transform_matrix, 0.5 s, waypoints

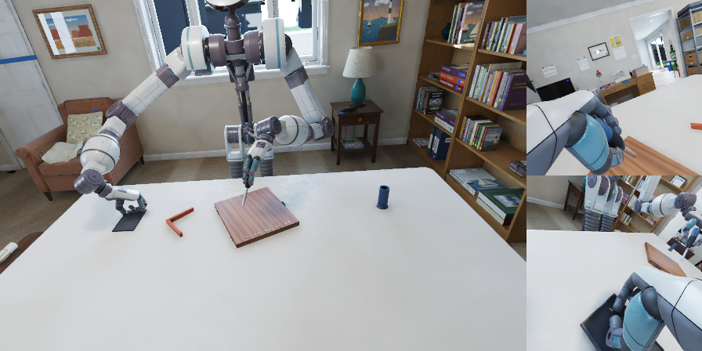R 497 -491 5, 0 1 -100, -37 93 1, 0, tips 24 43 133, 27 73 136, 8 54 93. L 540 57 179, 36 -29 -89, -92 2 -39, 22, tips 21 -36 153, 34 -79 154, 10 -78 154. Base. Camera 1546 199 760, -87 -7 -49, -4 100 -9
right matrix: -0.929 -0.371 0.002 0.497 -0.370 0.929 0.010 -0.491 -0.005 0.008 -1.000 0.005; gripper: 0.000; thumb: 0.024 0.043 0.133; index: 0.027 0.073 0.136; middle: 0.008 0.054 0.093
left matrix: -0.134 -0.922 0.363 0.540 -0.956 0.024 -0.291 0.057 0.259 -0.386 -0.885 0.179; gripper: 0.022; thumb: 0.021 -0.036 0.153; index: 0.034 -0.079 0.154; middle: 0.010 -0.078 0.154
base: 0.000 0.000 0.000

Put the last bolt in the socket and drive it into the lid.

right matrix: -0.929 -0.371 0.002 0.494 -0.371 0.929 0.009 -0.500 -0.005 0.008 -1.000 0.005; index: 0.026 0.073 0.136; middle: 0.009 0.054 0.093
left matrix: -0.134 -0.922 0.363 0.539 -0.957 0.024 -0.291 0.057 0.259 -0.386 -0.885 0.180; gripper: 0.007; thumb: 0.026 -0.068 0.142; index: 0.031 -0.062 0.149; middle: 0.009 -0.063 0.147
